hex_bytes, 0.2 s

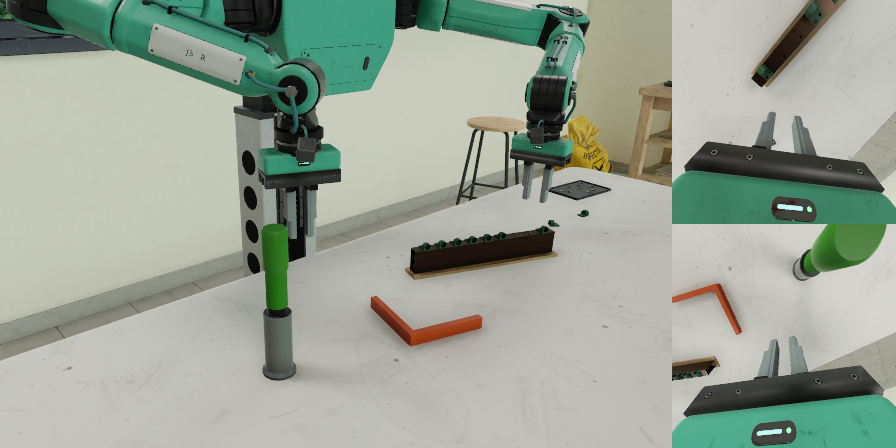R -52 330 822, 0 100 0, -94 0 -34, 15. L 417 395 1179, 0 100 0, -80 0 60, 25. Base. Camera 500, 0 36 93, 100 0 0

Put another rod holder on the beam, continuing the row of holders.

7FD7FD7FD800800800DBF64F7F285C800806AE0C56800800800
